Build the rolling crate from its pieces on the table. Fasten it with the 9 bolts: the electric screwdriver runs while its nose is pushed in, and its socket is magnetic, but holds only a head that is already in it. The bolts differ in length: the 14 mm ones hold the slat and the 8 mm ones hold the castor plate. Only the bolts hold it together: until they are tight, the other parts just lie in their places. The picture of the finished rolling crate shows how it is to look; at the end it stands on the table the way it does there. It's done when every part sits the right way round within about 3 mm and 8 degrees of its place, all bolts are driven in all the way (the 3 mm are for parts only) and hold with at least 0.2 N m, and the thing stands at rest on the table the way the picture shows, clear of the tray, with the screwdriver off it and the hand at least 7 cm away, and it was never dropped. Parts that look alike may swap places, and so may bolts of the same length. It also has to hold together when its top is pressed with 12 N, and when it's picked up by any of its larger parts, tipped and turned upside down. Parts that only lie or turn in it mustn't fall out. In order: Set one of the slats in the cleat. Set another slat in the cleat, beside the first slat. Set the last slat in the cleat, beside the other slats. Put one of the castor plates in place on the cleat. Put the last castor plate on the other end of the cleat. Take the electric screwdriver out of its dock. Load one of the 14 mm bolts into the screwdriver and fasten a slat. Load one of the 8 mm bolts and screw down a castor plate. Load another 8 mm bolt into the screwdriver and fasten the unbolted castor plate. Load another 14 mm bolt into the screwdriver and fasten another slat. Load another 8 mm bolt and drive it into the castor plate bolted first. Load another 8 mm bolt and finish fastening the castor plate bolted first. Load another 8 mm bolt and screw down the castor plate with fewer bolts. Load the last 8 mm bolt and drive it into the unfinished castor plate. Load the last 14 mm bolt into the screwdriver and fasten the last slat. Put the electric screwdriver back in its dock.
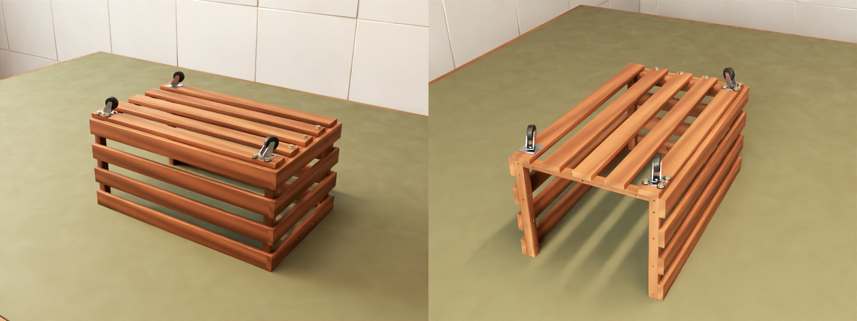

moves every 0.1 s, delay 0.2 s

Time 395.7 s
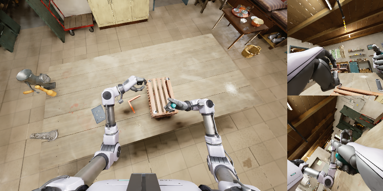C569 R532633274431481430430492571000t565596579i521536575m505532569r489532567l472544574e593643210 L502637319585551508462573443001t516465608i522441610m505456574r489460566l473462559e453650225 E500569

hold
hold
hold
hold
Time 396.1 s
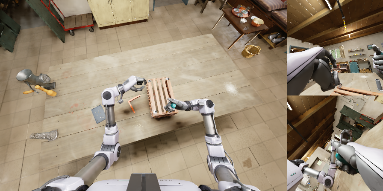C569 R532633274431481430430492571000t565596579i521536575m505532569r489532567l472544574e593643210 L502637319585551508462573443001t516465608i522441610m505456574r489460566l473462559e453650225 E500569

R501504501
hold
hold
hold
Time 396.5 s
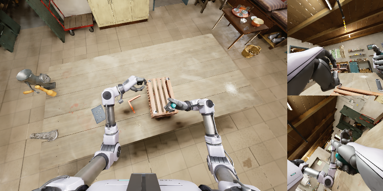C569 R532633274431481430430492571000t565596579i521536575m505532569r489532567l472544574e593643210 L502637319585551508462573443001t516465608i522441610m505456574r489460566l473462559e453650225 E500569

hold
hold
hold
hold
